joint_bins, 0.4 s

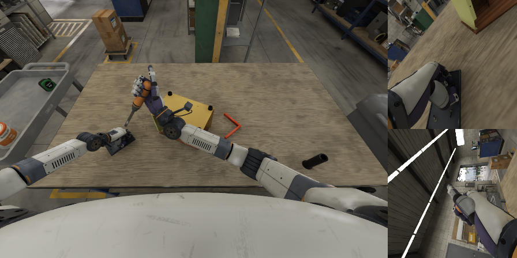R joints 35 2 -67 86 62 31 89, 496 207 419, -7 67 74, 99 15 -5, 0, tips 67 95 79, 21 41 78, 5 37 73, -11 33 70, -29 44 75. L joints 18 63 -54 86 64 -19 -2, 486 386 -1, 4 -1 -100, -93 38 -4, 3, tips 17 -34 106, 18 -60 108, 7 -43 74, -10 -40 66, -21 -39 59. Torso joints 781. Base. Head 0 58. Camera 119 0 718, 53 0 -85, 0 -100 0

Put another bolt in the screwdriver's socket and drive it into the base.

128 128 128 128 128 128 128 0 128 128 128 128 128 128 128 128 128 128 128 128 128 128 128 128 128 128 128 128 128 128 0 129 124 126 129 132 127 128 128 126 128 128 127 128 128 127 128 128 128 128 128 128
